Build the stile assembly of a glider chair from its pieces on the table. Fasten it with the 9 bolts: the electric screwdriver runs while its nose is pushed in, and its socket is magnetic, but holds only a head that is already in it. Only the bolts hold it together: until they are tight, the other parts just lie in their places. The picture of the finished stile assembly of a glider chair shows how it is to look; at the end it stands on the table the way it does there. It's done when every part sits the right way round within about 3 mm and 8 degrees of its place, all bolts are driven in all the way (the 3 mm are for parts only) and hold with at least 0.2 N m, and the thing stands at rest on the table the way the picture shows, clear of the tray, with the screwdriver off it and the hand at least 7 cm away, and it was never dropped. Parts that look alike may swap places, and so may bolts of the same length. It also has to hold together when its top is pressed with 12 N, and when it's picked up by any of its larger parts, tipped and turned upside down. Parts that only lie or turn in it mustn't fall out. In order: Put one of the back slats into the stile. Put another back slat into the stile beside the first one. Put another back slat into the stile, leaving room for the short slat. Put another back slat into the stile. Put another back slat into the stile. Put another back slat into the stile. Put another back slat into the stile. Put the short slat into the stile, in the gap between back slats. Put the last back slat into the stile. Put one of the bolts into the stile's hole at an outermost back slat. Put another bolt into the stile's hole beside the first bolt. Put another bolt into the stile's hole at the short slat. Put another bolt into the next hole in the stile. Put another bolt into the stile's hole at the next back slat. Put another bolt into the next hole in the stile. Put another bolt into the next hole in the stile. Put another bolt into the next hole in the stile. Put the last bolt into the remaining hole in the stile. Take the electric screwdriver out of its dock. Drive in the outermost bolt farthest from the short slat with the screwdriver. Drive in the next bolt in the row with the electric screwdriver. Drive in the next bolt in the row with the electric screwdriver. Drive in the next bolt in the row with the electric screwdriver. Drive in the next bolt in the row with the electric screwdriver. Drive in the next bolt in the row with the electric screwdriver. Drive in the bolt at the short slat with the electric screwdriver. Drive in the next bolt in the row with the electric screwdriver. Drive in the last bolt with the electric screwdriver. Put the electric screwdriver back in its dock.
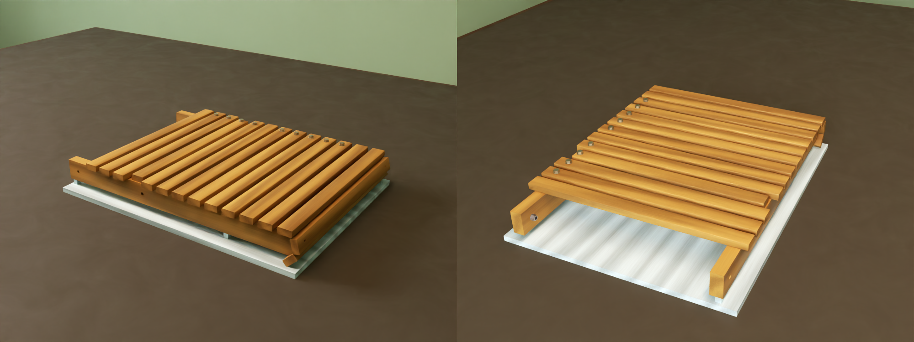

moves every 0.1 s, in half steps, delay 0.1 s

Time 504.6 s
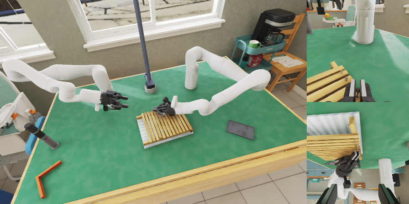C546 R449655398585550517480500598062e310592409 L490683404409530530531500595006e633632400

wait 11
L500504500
L500498500
hold
hold
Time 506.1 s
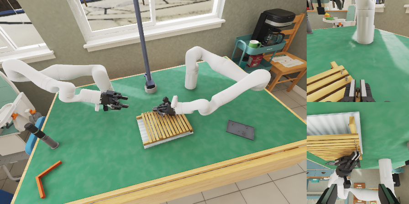C546 R449655398585550517480500598062e310592409 L490683404409530530531500595006e633632400

L500500500
L501502498
hold
L501502498
hold
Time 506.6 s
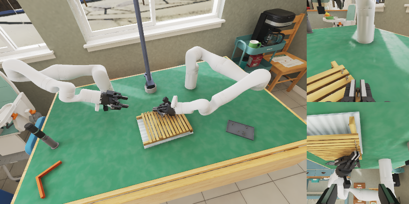C546 R449655398585550517480500598062e310592409 L490683404410531530531500595006e633631400

L498502501
hold
L499502502
L502502501
L504504501
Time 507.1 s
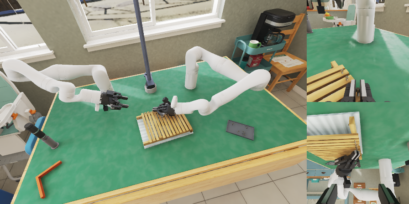C546 R449655398585550517480500598062e310592409 L490683404410531530531500595006e633632400

hold
hold
hold
hold
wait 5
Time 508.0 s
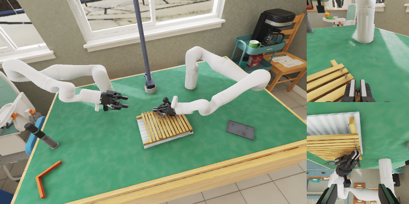C546 R449655398585550517480500598062e310592409 L490684404410531530531500595006e633632400

hold
hold
hold
hold
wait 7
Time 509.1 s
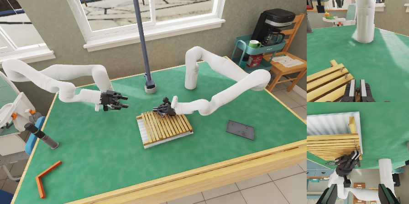C546 R449655398585550517480500598062e310592409 L490684404410531530531500595006e633632400

hold
hold
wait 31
L500500500500500500514
L500500500500500500504
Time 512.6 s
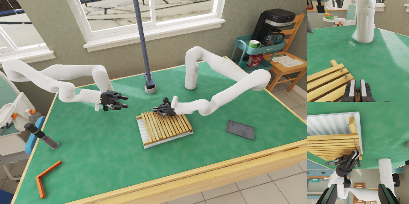C546 R449655398585550517480500598062e310592409 L490684404410531530531500595006e633632400

hold
hold
hold
hold
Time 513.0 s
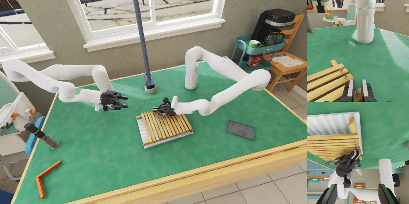C546 R449655398585550517480500598062e310592409 L490684404410531530531500595010e633632400

hold
L502494499
L505490497
L510482495502500499500
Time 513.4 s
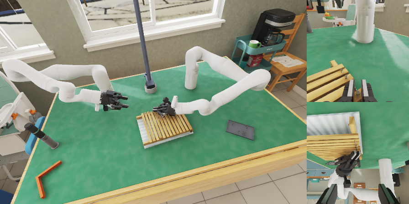C546 R449655398585550517480500598062e310592409 L490683404410531530531500595010e633632400

L516476494504498495500
L532470490507496491500
L547468488510496486500
L564468481514494479500
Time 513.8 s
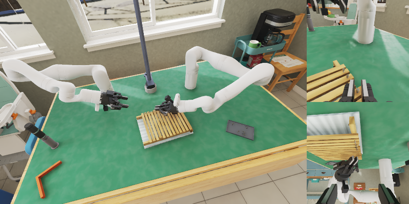C546 R449655398585550517480500598062e310592409 L495678403410534529529495595010e636624402

L577468478520490474500
L588470477523488469500
L594472475524486465500
L597472474523484465500
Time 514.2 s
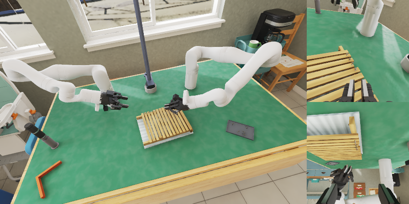C546 R449655398585550517480500598062e310592409 L512671398416547528519476595010e639601410

L597478474523482465500
L598486476523482465500
L598494476523480465500
L599504474520478466500
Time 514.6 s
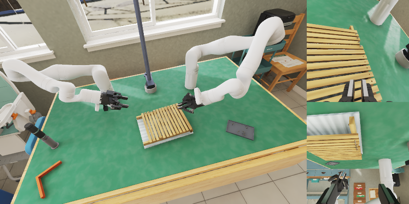C546 R449655398585550517480500598062e310592409 L533667393427563526497459591010e635578422

L596514476518478466500
L598520476518476466500
L598520476516476465500
L601522473514474465500
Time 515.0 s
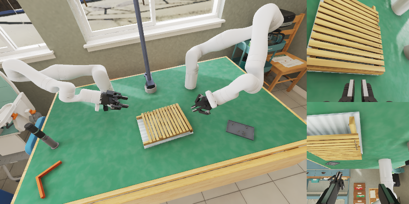C546 R449655398585551517480500598062e310592409 L553669388439576523470451582010e629565427

L600524470514472465500
L598524470512472466500
L598524470510472465500
L598522472507470467500
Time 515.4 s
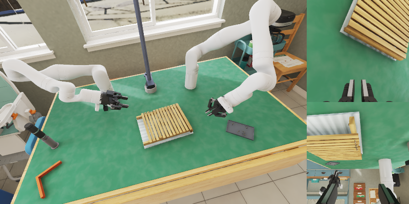C546 R449655398585551517480500598062e310592409 L574674382454587520443454569010e623559428

L599524472507468467500
L601522473505468466500
L601520475503468468500
L601520475501466467500
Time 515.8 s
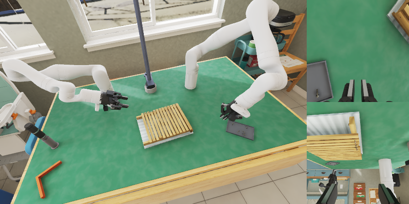C546 R449655398585551517480500598062e310592409 L595678376471595516420467550010e618556426

L598522476501466469500
L596522476498468470500
L596520477498470472500
L580518481498474477500
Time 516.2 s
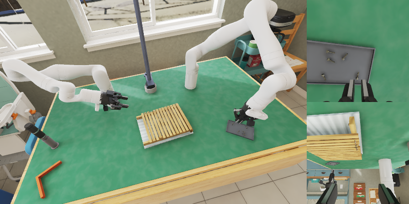C546 R449655398585551517480500598062e310592409 L616682371489599511405486529010e615556424

L563516483497478480500
L545514488496484484500
L530510490497490489500
hold
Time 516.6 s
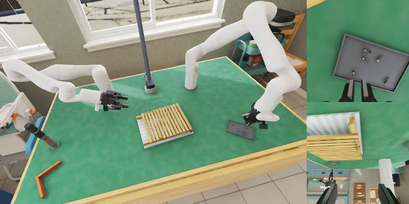C546 R449655398585551517480500598062e310592409 L628685368499600508401498514010e613557420

L503502497
hold
L500500500
hold
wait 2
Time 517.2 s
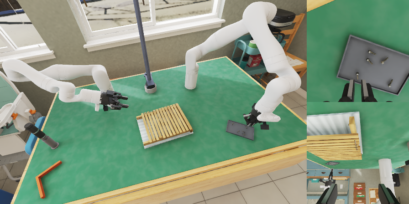C546 R449655398585550517480500598062e310592409 L629685367501600508401500513010e612557420

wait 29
L500502500
L500506500500498500500
L500514500
L500518500500496500500
L501522498500496500500
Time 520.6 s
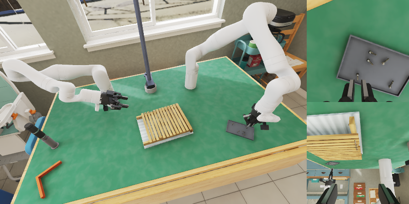C546 R449655398585550517480500598062e310592409 L629686367501600508401500513010e613558419

L501526496500496500500
L501528498
L501524498500498500500
L501520498
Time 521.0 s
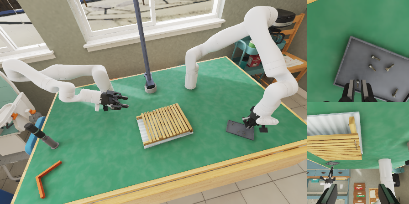C546 R449655398585550517480500598062e310592409 L629692367500600508400500510010e614561417

L499518498500498500500
L500512500
L500508500
L502506501
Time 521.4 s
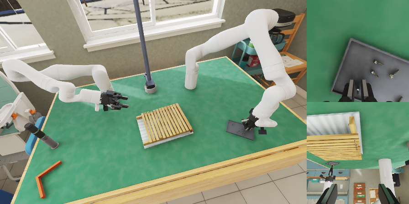C546 R449655398585551517480500598062e310592409 L629695367500600508400500509010e614563415

L500504500
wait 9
L500504500500500500490
hold
hold
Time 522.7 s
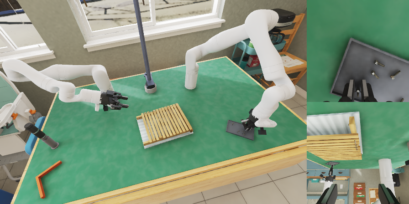C546 R449655398585550517480500598062e310592409 L629696367501600508400500509010e614563415

hold
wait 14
L499500502
L499494502
L497486503
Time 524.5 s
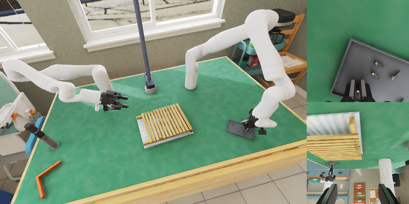C546 R449655398585550517480500598062e310592409 L629696367501600508400500509006e614563415

L493476502499504502500
L484470506500508506500
L468468512503512511500
L449470517504520516500
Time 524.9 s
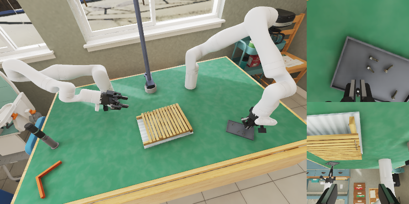C546 R449655398585550517480500598062e310592409 L628692367499600508401498511006e614560417

L429474521502526521500e516492525
L416480526502532528500
L406486529501536532500
L401488532501538534500
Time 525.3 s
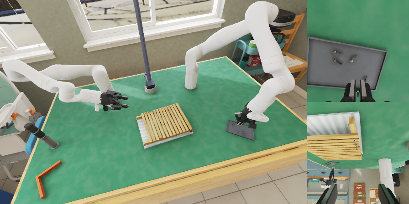C546 R449655398585550517480500598062e310592409 L614686372487598511406484529006e616558422

L398488531498538535500
L396486529496538534500
L398486531496536536500
L399488532493536538500
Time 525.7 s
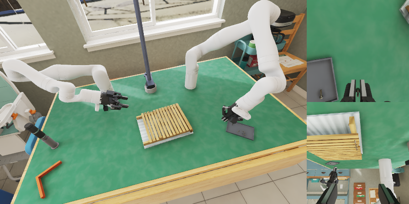C546 R449655398585550517480500598062e310592409 L593683378468593516424464554006e621559425

L399488532492534537500
L398488531489532538500
L397490533485532537500e545544502
L399492534485530539500
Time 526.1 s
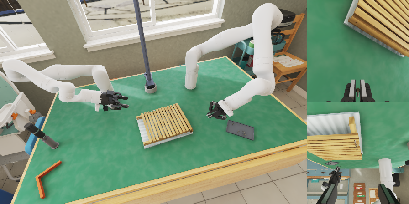C546 R449655398585550517480500598062e310592409 L572681385450584522451452573006e628564426

L401488532483530539500
L401488532483528539500
L400488530481526538500
L398490529478524540500
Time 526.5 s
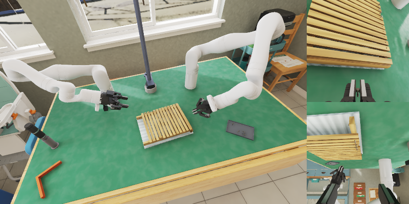C546 R449655398585550517480500598062e310592409 L551678392434571525482452586006e636575425

L400488530476524539500
L399488534476522539500
L399490534474520540500
L401492534474516540500
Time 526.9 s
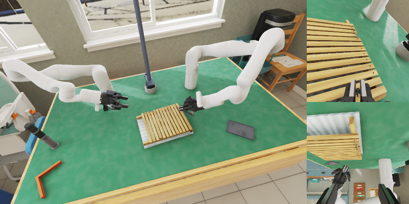C546 R449655398585550517480500598062e310592409 L530676398421555528510466594006e643592420

L406492529475514537500
L416494524476512533500
L430502520480508526500
L445510518486506519500
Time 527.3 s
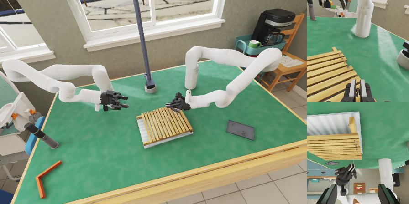C546 R449655398585550517480500598062e310592409 L510675404412538530528489595006e645614414

L461516512490504512500
L475520507496502507500
L488522505499500504500
L493520502
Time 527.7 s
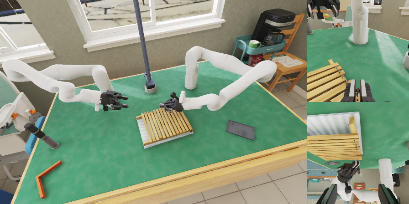C546 R449655398585550517480500598062e310592409 L501677407410531530532499595006e643627409

L498514501
L498508501
hold
hold
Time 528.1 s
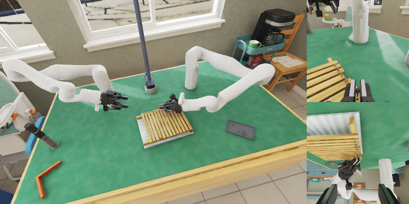C546 R449655398585551517480500598062e310592409 L501680407409530530531500595006e642630409

hold
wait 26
L500502500
L501504498
L501508498
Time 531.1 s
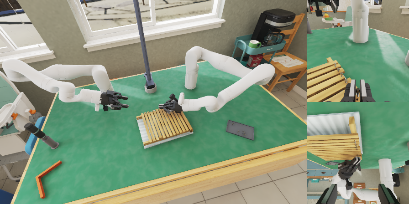C546 R449655398585550517480500598062e310592409 L500681408409530530531500595006e642630409

L500508500
L500506500
L501504498
L500504500
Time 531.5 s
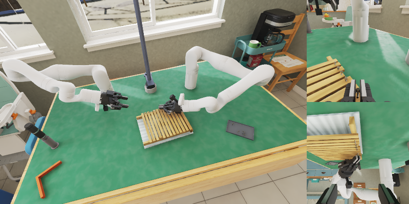C546 R449655398585550517480500598062e310592409 L500682407409530530531499595006e642631409

hold
L498502499
hold
L500504500
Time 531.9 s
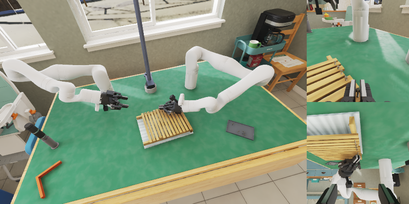C546 R449655398585550517480500598062e310592409 L500682407409530530531500595006e642632409

L500504500
hold
L499502498
L498502499
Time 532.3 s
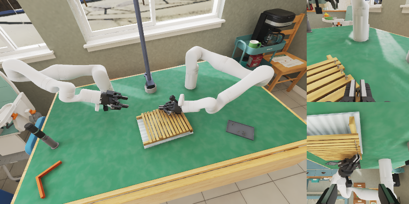C546 R449655398585550517480500598062e310592409 L500683407409530530531500595006e642632408

hold
L500502500
hold
hold
hold
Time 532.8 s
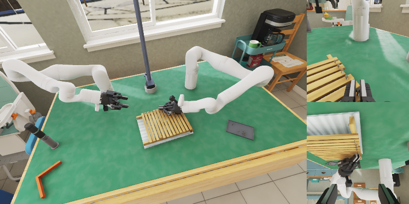C546 R449655398585550517480500598062e310592409 L500684407409530530531500595006e642632408

hold
hold
hold
hold
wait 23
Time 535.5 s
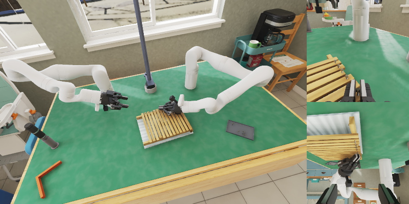C546 R449655398585550517480500598062e310592409 L500684407409530530531500595006e642632408

hold
hold
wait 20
L500500500498500499515
L500500500498500499504
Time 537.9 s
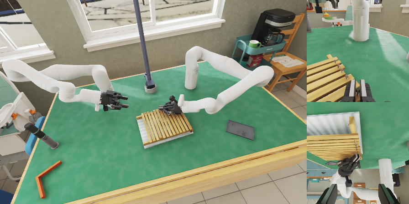C546 R449655398585550517480500598062e310592409 L500684407409530530531500595006e642632408

L500500500500500500500
hold
L500500500
hold
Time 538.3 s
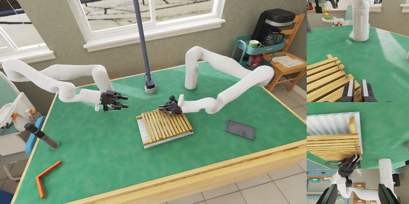C546 R449655398585550517480500598062e310592409 L500684407409530530531500595010e642632408

L500498500
L502494501
L504488499
L511482497503498497500
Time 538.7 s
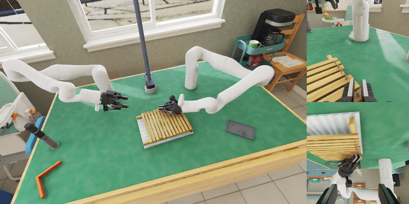C546 R449655398585550517480500598062e310592409 L500683407409530530531500595010e642632408

L518476495508496494500
L526472491515494490500
L535468487523490484500
L547468482532484476500
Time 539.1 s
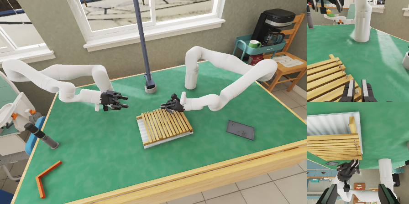C546 R449655398585550517480500598062e310592409 L505678406410533529528490596010e643624410

L555472482539478472500
L560476480547474468500
L563478476550470464500
L564476472550468464500
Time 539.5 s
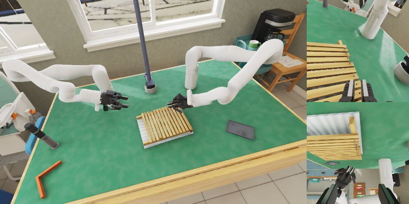C546 R449655398585550517480500598062e310592409 L516672402414544526506458591010e643601416

L566478473549466466500
L567482476549464466500
L567488477547460466500
L567494477545460465500
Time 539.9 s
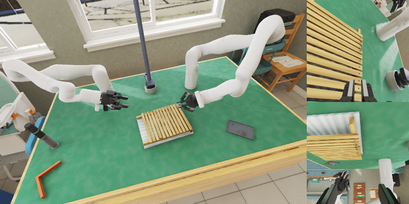C546 R449655398585551517480500598062e310592409 L530667396421557522470432567010e636576424

L567498476543458466500
L565504475542456468500
L565510477540454468500
L567516477540452468500
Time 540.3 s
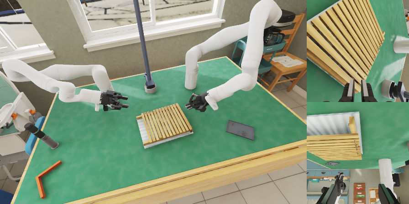C546 R449655398585551517480500598062e310592409 L544667391429568518437428529010e625560429

L567518476538450469500
L567520476535450471500
L565520477531450471500
L565518477529450471500
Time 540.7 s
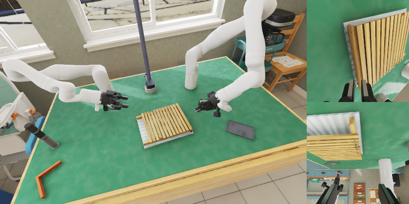C546 R449655398585551517480500598062e310592409 L558671386439578514421441484010e616553429

L565516477529448473500
L565516477528446475500
L566518479526444474500
L564518481524444474500
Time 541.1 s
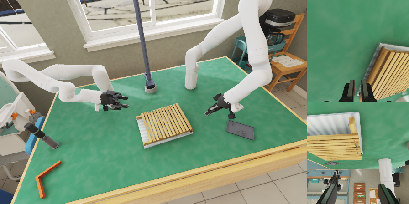C546 R449655398585551517480500598062e310592409 L572674381450586509426464443010e608549427

L562518478522444475500
L563516476519444476500
L563516476517444478500
L565514475515442477500
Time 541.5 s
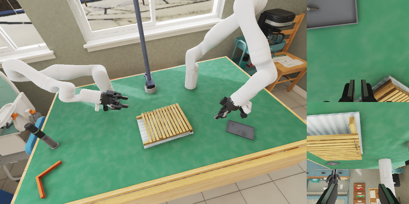C546 R449655398585551517480500598062e310592409 L586678377463593505453486413010e602547425

L563516474514440479500e451502469
L563518474512440480500e443504461
L565518475510438480500
L569518478508436479500
